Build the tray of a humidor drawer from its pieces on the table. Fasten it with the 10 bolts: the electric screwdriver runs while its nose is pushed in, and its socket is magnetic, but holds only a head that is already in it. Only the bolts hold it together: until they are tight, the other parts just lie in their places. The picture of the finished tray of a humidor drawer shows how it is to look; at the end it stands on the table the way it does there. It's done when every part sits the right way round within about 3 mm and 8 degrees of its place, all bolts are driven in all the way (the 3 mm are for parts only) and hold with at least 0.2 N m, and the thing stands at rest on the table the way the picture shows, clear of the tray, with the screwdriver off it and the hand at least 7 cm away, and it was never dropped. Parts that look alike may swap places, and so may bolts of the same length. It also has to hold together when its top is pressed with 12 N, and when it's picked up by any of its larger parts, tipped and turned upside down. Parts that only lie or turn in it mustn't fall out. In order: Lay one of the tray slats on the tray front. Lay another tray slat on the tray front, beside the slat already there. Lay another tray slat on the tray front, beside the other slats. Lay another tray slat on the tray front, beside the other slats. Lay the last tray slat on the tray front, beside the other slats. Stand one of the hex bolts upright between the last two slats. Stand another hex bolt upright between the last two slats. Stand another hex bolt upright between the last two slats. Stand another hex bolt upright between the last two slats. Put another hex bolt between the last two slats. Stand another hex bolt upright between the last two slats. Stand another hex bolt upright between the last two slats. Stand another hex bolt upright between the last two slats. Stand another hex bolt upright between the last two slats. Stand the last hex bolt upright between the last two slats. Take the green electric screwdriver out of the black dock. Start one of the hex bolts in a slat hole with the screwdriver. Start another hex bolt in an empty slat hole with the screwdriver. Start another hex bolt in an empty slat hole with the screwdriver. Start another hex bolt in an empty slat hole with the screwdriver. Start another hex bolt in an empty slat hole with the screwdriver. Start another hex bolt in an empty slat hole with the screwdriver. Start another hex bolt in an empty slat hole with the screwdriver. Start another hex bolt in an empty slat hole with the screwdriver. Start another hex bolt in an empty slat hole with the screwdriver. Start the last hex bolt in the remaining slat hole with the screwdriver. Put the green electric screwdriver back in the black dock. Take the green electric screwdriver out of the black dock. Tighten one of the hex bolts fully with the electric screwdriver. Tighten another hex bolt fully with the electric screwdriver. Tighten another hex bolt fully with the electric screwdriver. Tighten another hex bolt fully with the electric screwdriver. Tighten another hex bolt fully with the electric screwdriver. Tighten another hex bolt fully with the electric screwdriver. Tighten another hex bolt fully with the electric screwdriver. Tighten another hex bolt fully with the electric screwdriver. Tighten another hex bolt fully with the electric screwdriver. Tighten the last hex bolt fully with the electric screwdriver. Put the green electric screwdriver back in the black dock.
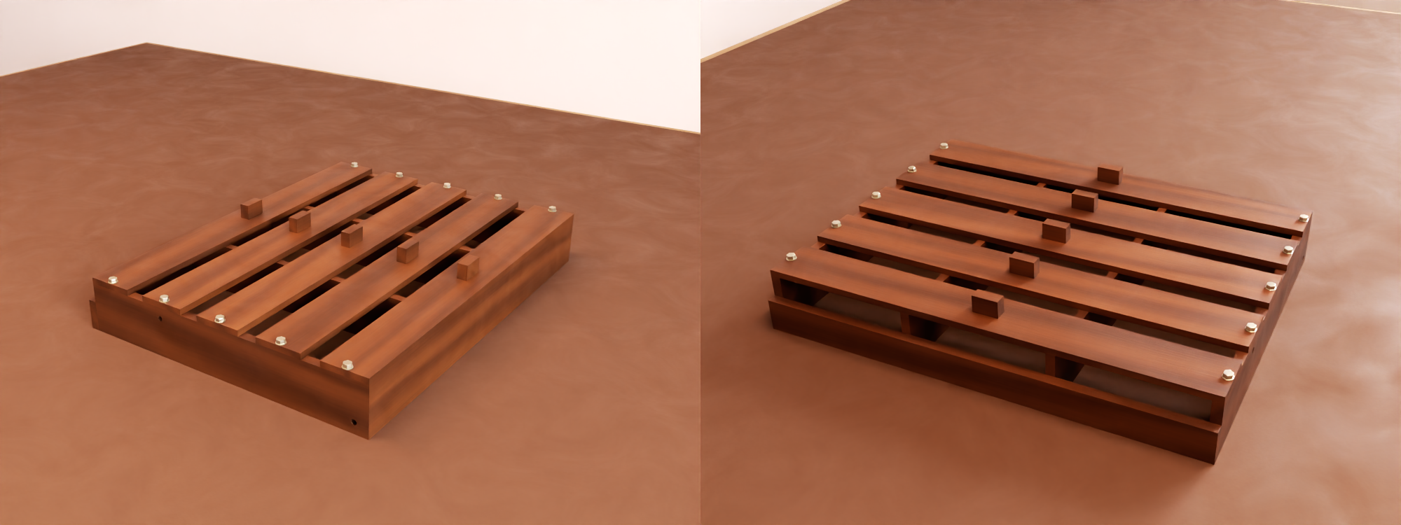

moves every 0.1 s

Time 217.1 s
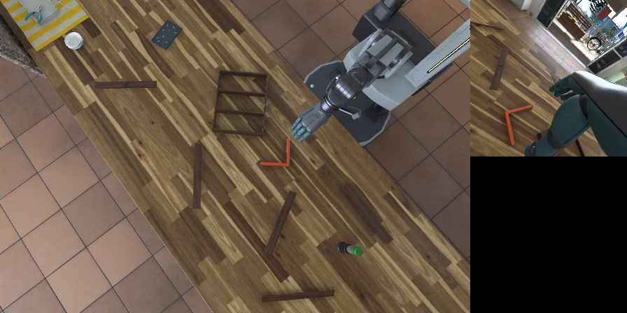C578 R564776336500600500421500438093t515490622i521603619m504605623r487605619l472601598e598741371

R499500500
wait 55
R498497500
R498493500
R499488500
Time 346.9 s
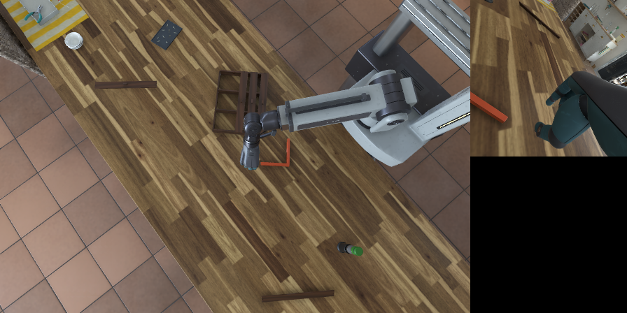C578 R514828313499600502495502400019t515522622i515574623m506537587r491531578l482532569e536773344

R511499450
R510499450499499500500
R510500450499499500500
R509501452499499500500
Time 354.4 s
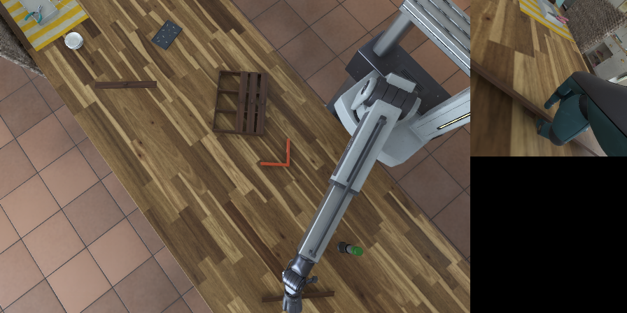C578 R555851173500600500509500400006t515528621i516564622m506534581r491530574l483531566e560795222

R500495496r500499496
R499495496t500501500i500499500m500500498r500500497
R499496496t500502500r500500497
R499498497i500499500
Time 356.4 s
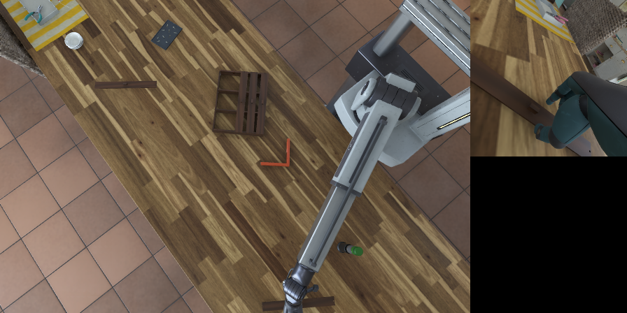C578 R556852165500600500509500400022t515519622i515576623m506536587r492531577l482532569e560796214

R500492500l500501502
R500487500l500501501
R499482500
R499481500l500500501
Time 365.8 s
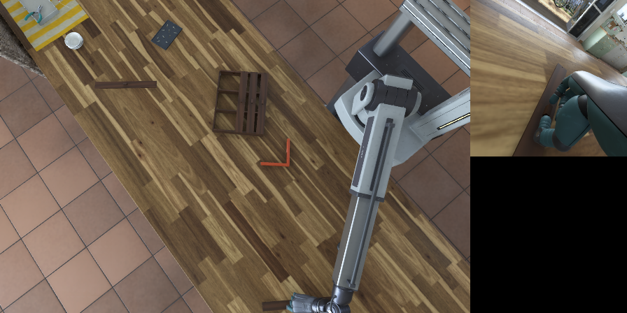C578 R561856168500600500400500492010t518527604i518568605m507536587r491531578l481532570e594800197

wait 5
R499501501
hold
R499501500
R500501500
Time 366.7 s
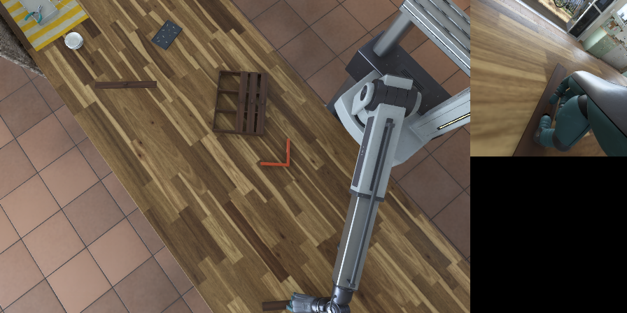C578 R561857168500600500400500492010t518527604i518568605m507536587r491531578l481532570e594800197

Rt500503500i501497500
Rt500505500i501495500
hold
Ri500495499
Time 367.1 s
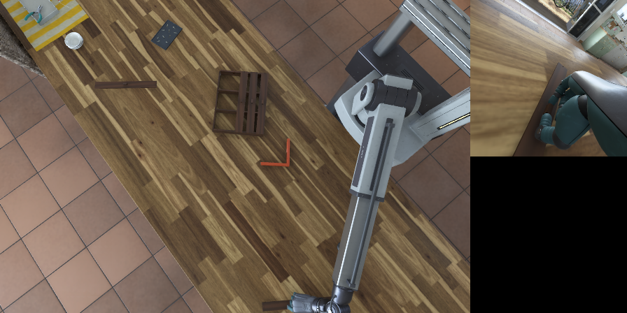C578 R561857168500600500400500492003t518532604i518563605m507536587r491531578l481532570e594800197

R499500500t500502500i501495499
Rt500498500i500499500
R499501500t500500499i500498499m500500499r500500498l501500499
Rt500503498i500496498m500498496r501499496l502499496
hold
R499501501t500504499i501495498m500498496r500499496l502500496
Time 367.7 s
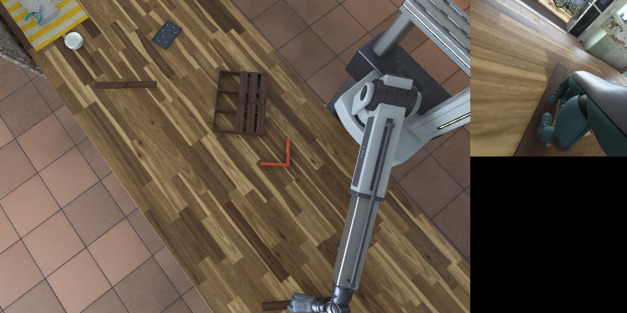C578 R561857168500600500400500492000t518532604i518561604m507534583r492530575l483531567e594801197

Ri501494497m500498496r500499496l502500496
Rm500498496r500499496l501499496
Rm500499496r500499496l501499496
Rt500503498m500499496r500499496l500499496
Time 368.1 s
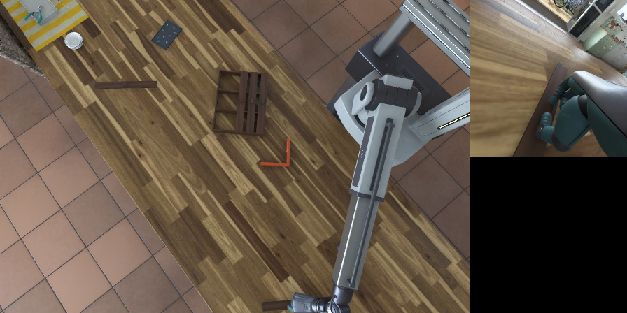C578 R561857168500600500400500492000t518533604i518561604m507532578r492529571l484530561e594800197

Rm500499496r500499496
Rm500499496r500499496l500500498
Rm500499496r500499496
Rm500500497r500500496l501501499
R499500500m500500498l500501499
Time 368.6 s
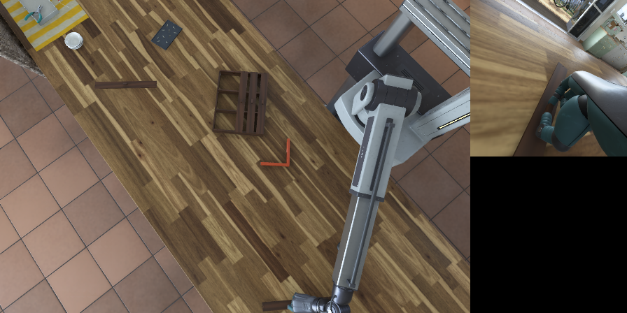C578 R561857168500600500400500492000t518533604i518561604m507531573r492528566l483530558e594800197

R498495500m500501498
R498490500m500501498r500501497
R499488500m500501498
R499490500i501495498
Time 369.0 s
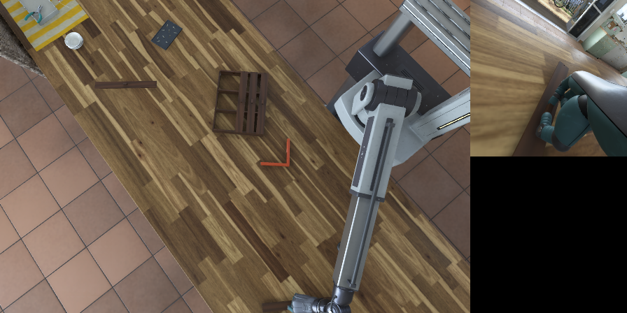C578 R561854168500600500400500492000t518533604i518561604m507532570r492529564l483531557e594798197

R499494500l501500500
hold
hold
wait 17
R499496501
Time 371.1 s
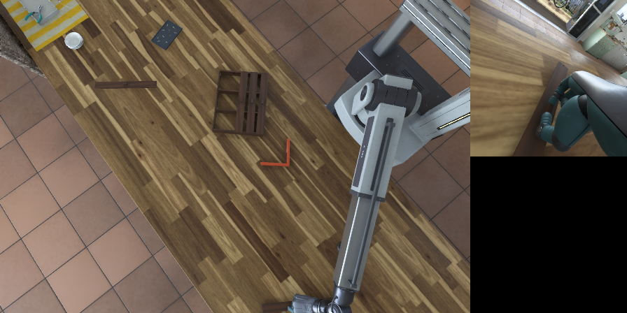C578 R561853167500600500400500492000t518533604i519561605m507532570r492529564l483531556e594796197

R499490501t499503497
R497487508
R493489522
R489491536500501499500
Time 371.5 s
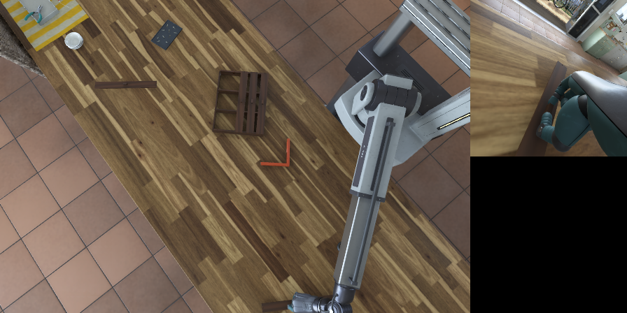C578 R560848172500600500400500492000t517533604i519562605m507532570r492529564l483531556e593793201

R486492544500503499500
R485493548500504500500
R484494549500505500500
R484494549500506500500
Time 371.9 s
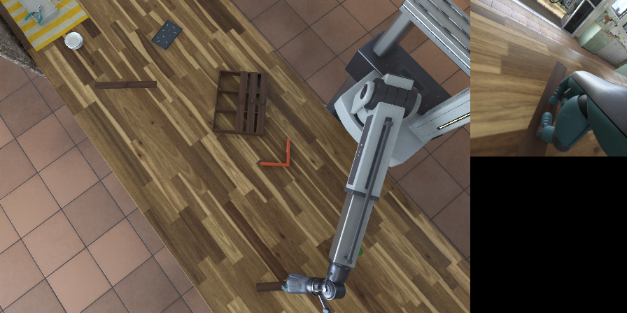C578 R554845191500600499400500498000t517533604i519562605m507532570r492529564l483531556e588789219

R483494550501508500500
R483494551501509500500
R483494551501510500500
R484495549501511500500
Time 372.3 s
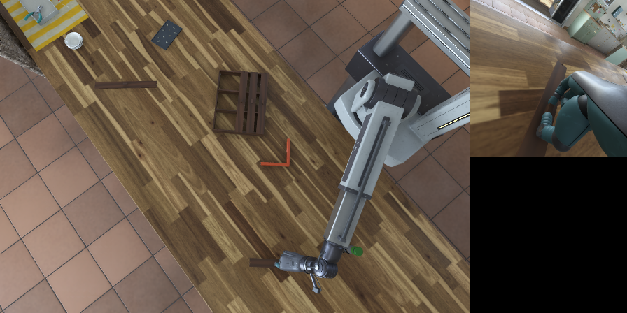C578 R547843213501600499401501510000t517533604i519562605m507532570r492529564l483531556e583787237

R485495549500512500500
R485494550500513500500
R485493549501513500500
R483493549501514500500
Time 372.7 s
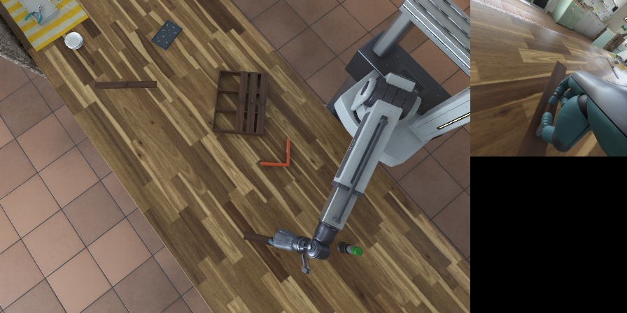C578 R541840234500600499404501528000t517533604i519562605m507532570r492529564l483531556e579784252

R483494551501515499500
R483495551500516499500
R483495550500516500500
R482495550501516500500
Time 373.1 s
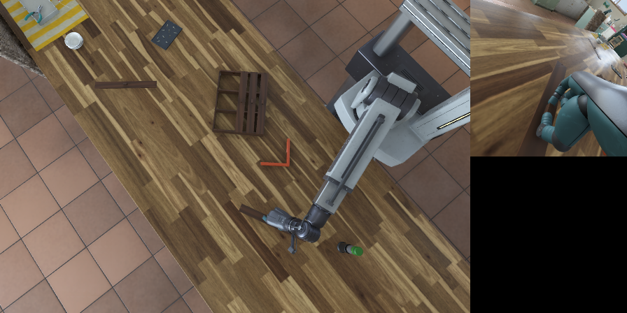C578 R534838255501600498413502548000t517533604i519562605m507532570r492529564l483531556e572782267

R482496551501516500500
R482497550501517500500
R483498550501517500500
R483498550501517500500
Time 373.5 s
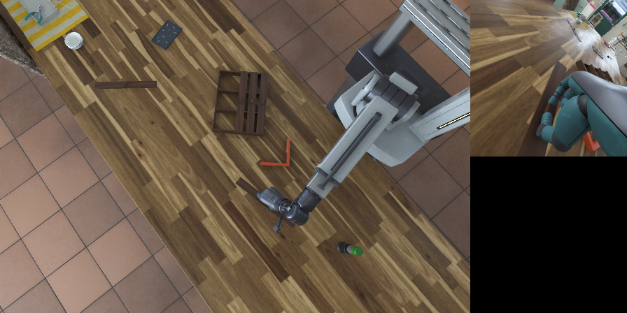C578 R527836277501600498427502568000t517533604i519562605m507532570r492529564l483531556e565780280

R483499550501517500500
R484499550501517500500
R484498552501517500500
R483498552500517500500
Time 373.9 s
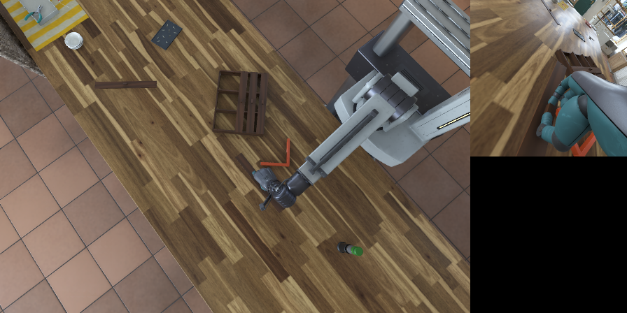C578 R521836299501600497445503584000t517533604i519562605m507532570r492529564l483531556e557779294

R483498552500517500500
R483498551501516500500
R483499550501515500500
R483500550501515500500t500502498
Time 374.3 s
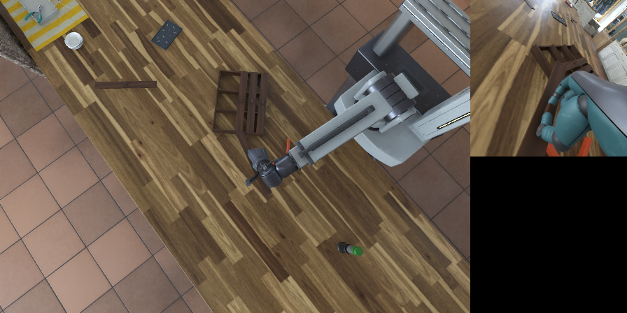C578 R514835320501600496466504594000t517533604i519562605m507532570r492529564l483531556e547779309

R483500550501515500500
R483500550501514501500
R484501550501513501500
R483501550501512500500
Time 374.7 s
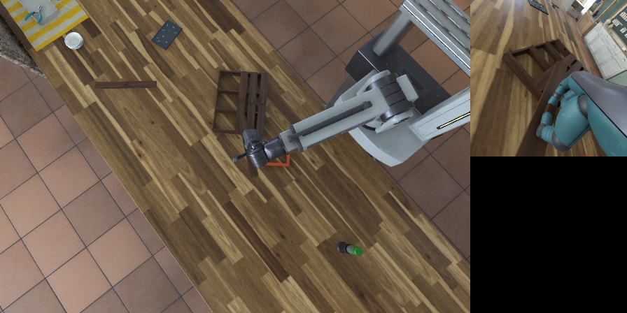C578 R508835342499600496486504599000t518533604i519562605m507532570r492529564l483531556e538779325

R482501550501511500500
R481501550501510500500
R481503551501509500500
R481504551501508500500
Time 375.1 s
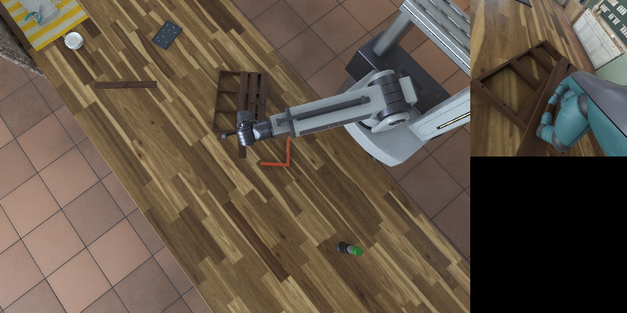C578 R500836364499600496501504600000t518533604i519562605m507532570r492529564l483531556e528779341

R483504551501507500500
R484503550501506501500
R484503549501504501500
R485506544501503500500
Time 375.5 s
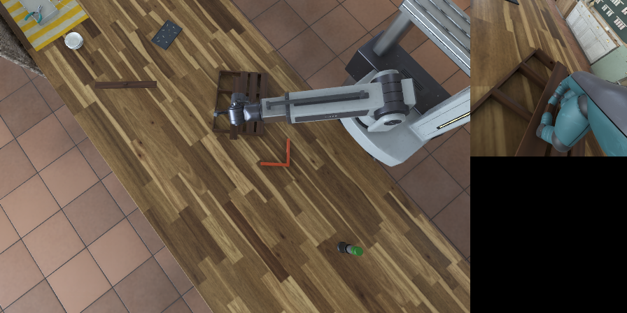C578 R494837385499600496510504599000t518533604i519562605m507532570r492529564l483531556e520781359

R488512535
R491515524
R495515511
R498511502
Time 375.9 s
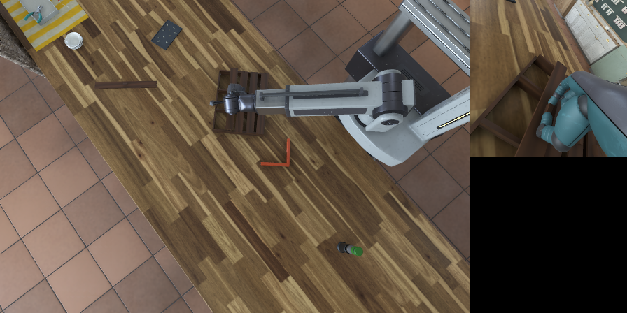C578 R491843396499600497511503599000t518533604i519562605m507532570r492529564l483531556e515786367

R500506499
hold
hold
hold
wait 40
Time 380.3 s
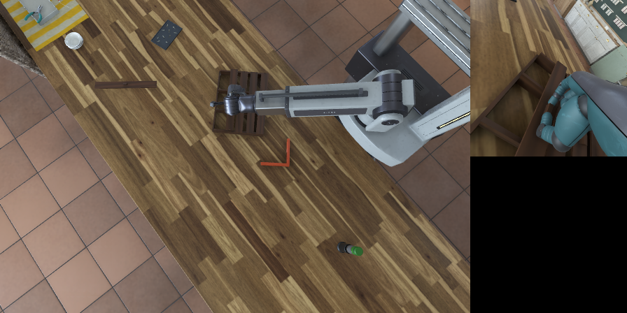C578 R491844396499600497511503599000t518533604i519562605m507532570r492529564l483531556e516787367

R499501500500501501500
hold
R499501499
R499501499501500500500
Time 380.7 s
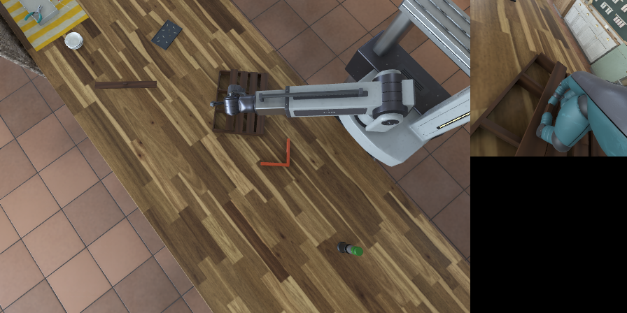C578 R490845396498600497512503599000t518533604i519562605m507532570r492529564l483531556e516787367

R499502499
R499501499501500501500
R499501499
hold
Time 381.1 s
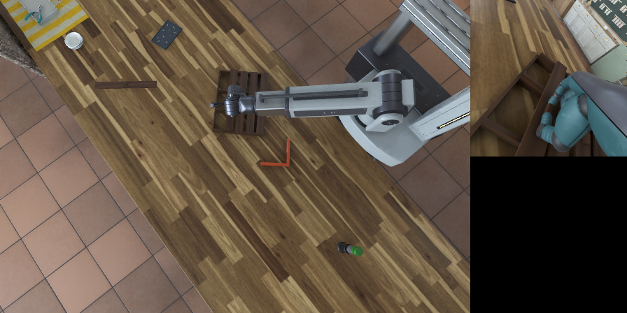C578 R490845396497600498512502599000t518533604i519562605m507532570r492529564l483531556e516788367

R499501499500501500500
R499501499
R499501499t501502498
R499502499501500501500
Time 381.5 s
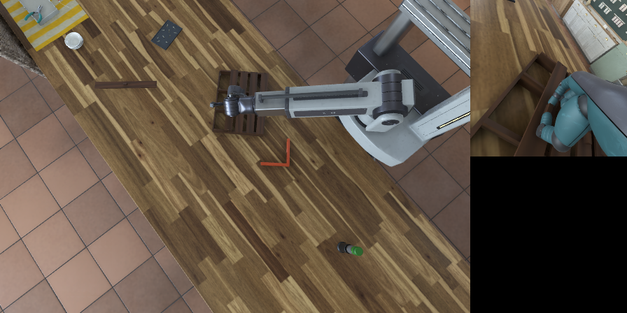C578 R490846396497600498513502599000t518533604i519562605m507532570r492529564l483531556e515789367

R500503499
hold
R500502500t499503498
hold
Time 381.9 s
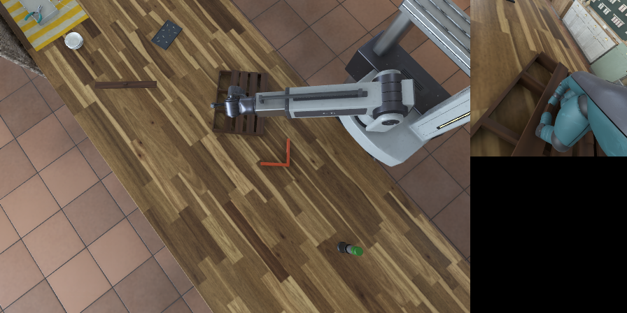C578 R490847396496600499513502599000t518533604i519562605m507532570r492529564l483531556e516790366

hold
hold
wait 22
R499500498
R499500497
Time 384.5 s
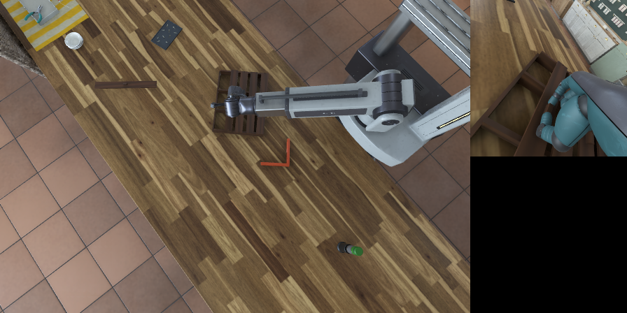C578 R490847396496600499513502599000t518533604i519562605m507532570r492529564l483531556e516790366

R499500497
hold
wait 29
Rt500502499i501495498
Rt500501499i500498499
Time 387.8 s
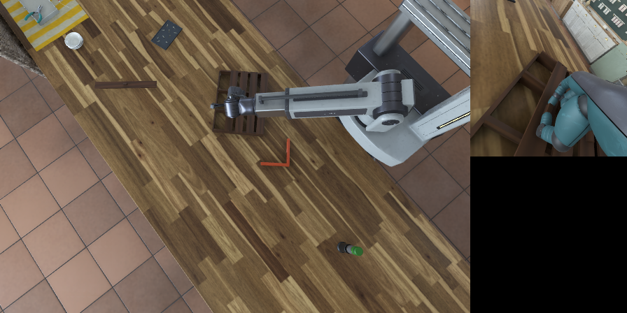C578 R490847395496600499513502599000t518533604i519562605m507532570r492529564l483531556e516790366

Rt500499500i500501500r500499500
Rr500500499
Rt500499500r500501500
Rt500499500i500501500r500501500
Rt500497499i500502500
Rt500494501i499505500
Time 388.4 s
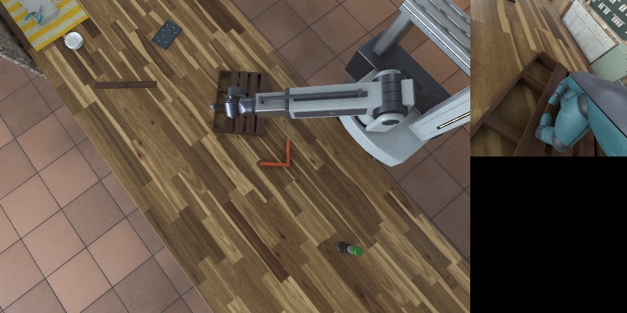C578 R490847395496600499513502599002t518531604i518564605m507532570r493529564l484531556e516790366

Rt500497500i499504500m500501507r499500503l499500502
Rm500502509r499501506l499500508
Rt500500499m500502509r499501506l499500506
R500499499t499497500i499502500m500502506r500501505l500501506
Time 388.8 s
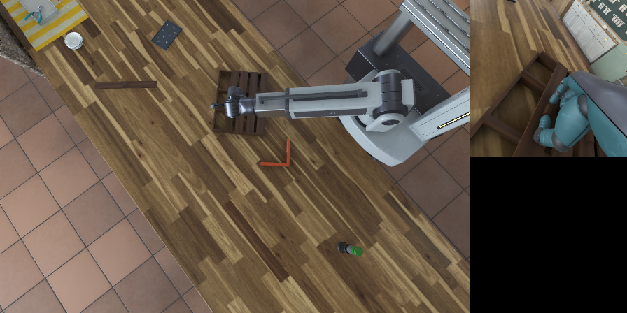C578 R490847395496600499513502599008t518528604i517568605m507534578r492530570l482531562e516790366

R500497499i500502500r500501503
R499492499m499501503r500501503
R499486499t500502500i500499500m499501506r500501506l500501506
R500481499t500503499i500497499m500501504r500500504
